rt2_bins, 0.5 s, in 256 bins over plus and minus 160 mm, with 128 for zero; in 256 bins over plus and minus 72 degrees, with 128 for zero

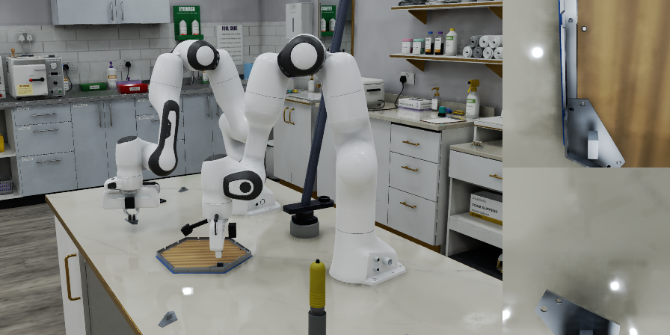R 508 -346 51, 0 -1 -100, -92 38 -1, 7. L 390 144 63, 0 1 -100, -47 -88 -1, 22. Camera 1062 1658 707, -45 -86 -23, -89 46 -2

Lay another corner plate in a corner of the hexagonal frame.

0 92 210 133 128 129 189 255 180 176 139 128 128 153 161
